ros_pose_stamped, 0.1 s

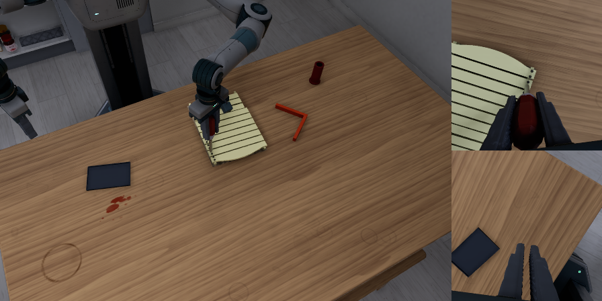R 484 -399 217, 0 0 -100, -94 -35 0, 10. L 682 116 150, 2 1 -100, 35 -94 0, 32. Base. Camera 1363 -197 1133, -50 27 -82, 46 89 2
right_pose: {position: {x: 0.4842, y: -0.3993, z: 0.2172}, orientation: {x: 0.821, y: -0.571, z: -0.002, w: 0.000}}
right_gripper: {position: 0.0095}
left_pose: {position: {x: 0.6816, y: 0.1156, z: 0.1505}, orientation: {x: -0.984, y: -0.179, z: -0.010, w: 0.003}}
left_gripper: {position: 0.0317}
base: {forward: 0.0000, left: 0.0000, turn_left: 0.000}

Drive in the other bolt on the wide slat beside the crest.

right_pose: {position: {x: 0.4842, y: -0.3994, z: 0.2171}, orientation: {x: 0.821, y: -0.571, z: -0.002, w: 0.000}}
right_gripper: {position: 0.0098}
left_pose: {position: {x: 0.6885, y: 0.1151, z: 0.1495}, orientation: {x: -0.984, y: -0.178, z: -0.010, w: 0.003}}
left_gripper: {position: 0.0000}
